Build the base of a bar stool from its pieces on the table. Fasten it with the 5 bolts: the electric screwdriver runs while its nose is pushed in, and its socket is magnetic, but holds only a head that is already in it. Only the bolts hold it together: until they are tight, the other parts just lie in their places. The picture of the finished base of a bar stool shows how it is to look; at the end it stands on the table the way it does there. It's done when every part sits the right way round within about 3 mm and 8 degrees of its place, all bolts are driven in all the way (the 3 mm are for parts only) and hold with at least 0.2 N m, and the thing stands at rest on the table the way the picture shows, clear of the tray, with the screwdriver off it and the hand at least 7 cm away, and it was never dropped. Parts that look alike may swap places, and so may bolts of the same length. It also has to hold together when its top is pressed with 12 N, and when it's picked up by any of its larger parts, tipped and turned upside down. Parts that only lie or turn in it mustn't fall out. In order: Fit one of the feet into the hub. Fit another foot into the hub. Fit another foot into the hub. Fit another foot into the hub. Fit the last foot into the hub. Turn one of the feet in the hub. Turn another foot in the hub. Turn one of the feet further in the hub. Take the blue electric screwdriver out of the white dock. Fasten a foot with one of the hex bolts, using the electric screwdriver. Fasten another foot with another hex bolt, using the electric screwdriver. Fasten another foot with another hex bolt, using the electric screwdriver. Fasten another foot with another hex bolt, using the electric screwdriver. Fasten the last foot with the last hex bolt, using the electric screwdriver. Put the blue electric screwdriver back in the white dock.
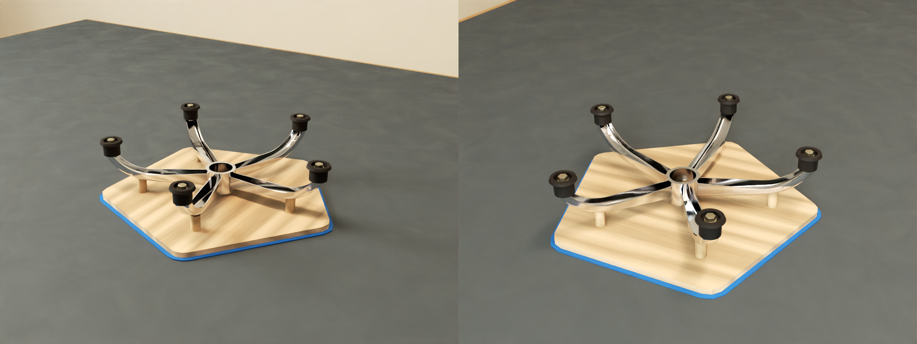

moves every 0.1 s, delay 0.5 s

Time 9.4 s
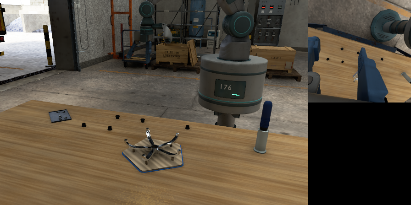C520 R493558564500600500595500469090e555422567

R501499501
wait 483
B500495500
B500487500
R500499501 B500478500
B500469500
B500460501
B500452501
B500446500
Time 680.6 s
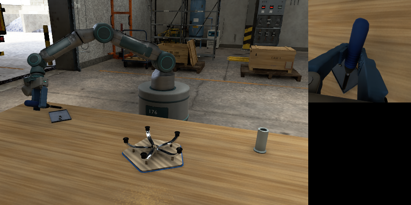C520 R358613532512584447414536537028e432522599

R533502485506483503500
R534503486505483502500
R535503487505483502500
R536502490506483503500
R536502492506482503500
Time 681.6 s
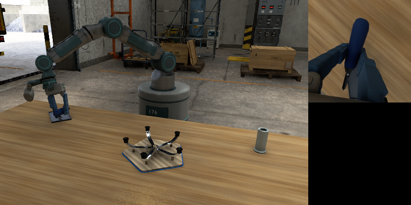C520 R392616516524595478403521485028e446514581

R533501501505483501500
R533500503505483501500
R533500503505483501500
R532501503506482501500
R530502504506482500500
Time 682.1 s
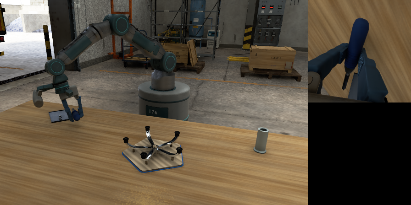C520 R410618514524597497413521456028e455511574

R530501506505483500500
R529500508505483500500
R527500509506483500500
R525500509506483500500
R524500510506483500500
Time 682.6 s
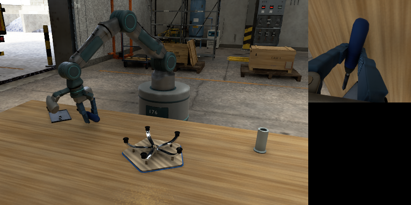C520 R427620515520597514431524432028e465506569

R524499511506482500500
R523500511506482500500
R520499512506483500500
R518498513506483500500
R517497513506483499500
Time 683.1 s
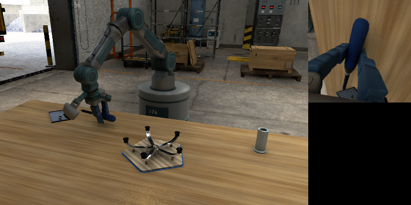C520 R442621519513595529457532416028e474503564

R517496513507483499500
R516496513507483499500
R514495513507483500500
R512494514507484500500
R512494513507484499500
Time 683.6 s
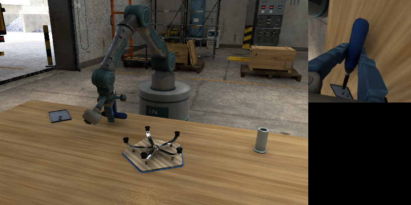C520 R452622525501591542486541410028e483500562

R511493512508484499500
R508493512508483500500
R506492512508483499500
R506491511508484499500
R504493508506488500500
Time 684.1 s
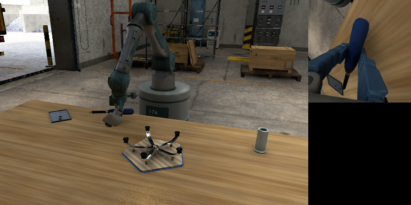C520 R460620532487585551515553416028e491498561

hold
hold
hold
hold
R501496502501497500500
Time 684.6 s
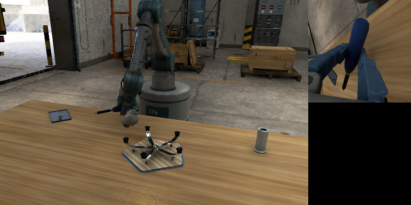C520 R464617537472577557540563433028e498495561

R502493506504490500500
R502490508507485500500
R502489508509484500500
R501489506509484499500
R501489505509484499500
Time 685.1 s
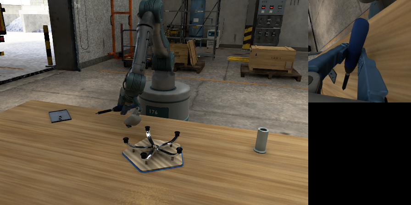C520 R464617538470577557541564435028e499495561

R500488504509484500500
R500488503509484501500
R499488501509485501500
R498488500510485500500
R498487499510485500500
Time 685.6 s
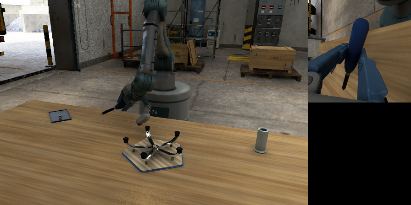C520 R464612541455569556557571459028e504493562

R498487497509485501500
R497486496509485502500
R497486494510485501500
R497486493510485501500
R497485492510485502500
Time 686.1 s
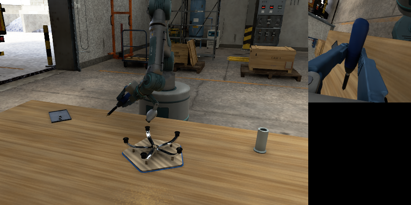C520 R464607541439559552565575491028e510491563

R497485490510485502500
R498485488511485502500
R499485487511485503500
R500485486510485503500
R500485485510485503500
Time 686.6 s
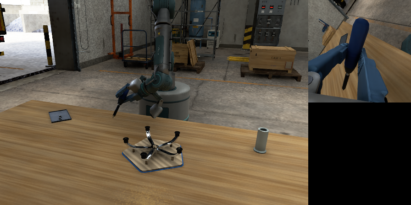C520 R462600538424549542562575523028e514490564

R502485484511486504500
R503485483511486504500
R503486481510486504500
R504486480510486504500
R505485480510486505500
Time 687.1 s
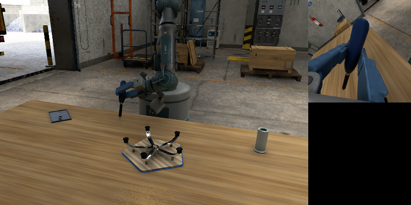C520 R462593530412538528547570554028e518489565

R506484479510486505500
R508485478510486506500
R509487478510486506500
R512489477511486506500
R514489477511486506500
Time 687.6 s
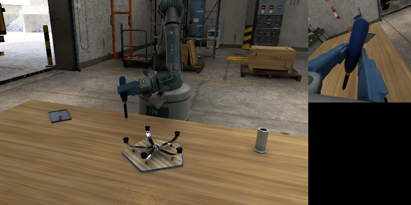C520 R463586520404528510525558577028e522489566

R515488476510486507500
R515488476509486507500
R516490476509486508500
R518492475509487508500
R520492475510487508500
